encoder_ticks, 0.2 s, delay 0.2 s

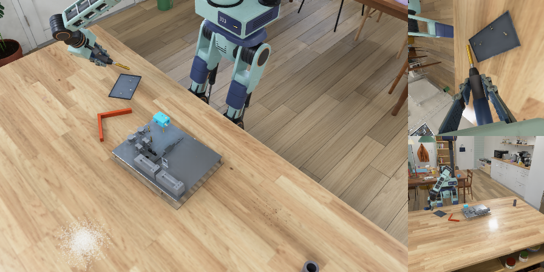R joints -4 75 -43 64 20 77 35, 490 -243 869, -51 -20 -83, 75 36 -55, 29. Torso joints 425. Base. Camera 1016 913 1765, -45 -48 -75, -72 69 0
2000,2903,1558,2776,2274,2923,2450,29,425,0,0,2048

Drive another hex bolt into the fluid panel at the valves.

1999,2946,1549,2763,2280,2897,2512,0,425,0,0,2048
